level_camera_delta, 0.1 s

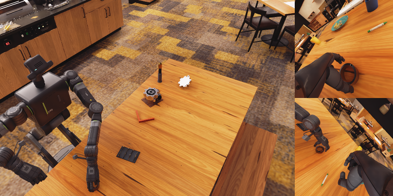R -586 1080 566, 0 100 0, 97 0 -23, 11, tips 17 29 106, 17 65 108, 6 44 74, -10 40 66, -21 39 60. L -372 1339 672, 0 100 0, -6 0 100, 86, tips 15 4 125, 24 -97 126, 6 -97 126, -10 -41 66, -21 -39 60. Base. Camera 1383, -1 67 74, 100 2 0

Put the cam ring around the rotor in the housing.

R500500500500500500499t500500500i500500500m500500500l500500500 L500512499499500500499t500500500i500500500m500501500r500500500l500500500 B500500500
